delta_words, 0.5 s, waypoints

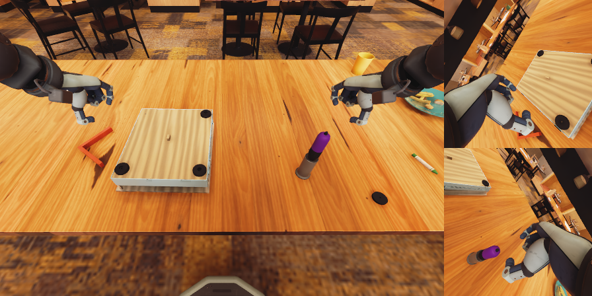R 272 288 342, 0 100 0, -26 0 97, 31, tips 13 10 91, 13 70 91, 5 37 62, -9 34 56. L -271 288 343, 1 100 0, -26 0 -97, 31, tips 13 -9 91, 13 -69 92, 5 -36 62, -8 -34 55. Base. Head 0 50. Camera 551, 0 77 64, 100 0 0

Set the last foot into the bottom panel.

R right 73 down 26 near 31 ccw 4 close 1t500500500i500500500m500499500r500500500 L right 1 open 1t499500500i500499499m500500500r500500500 B500500500
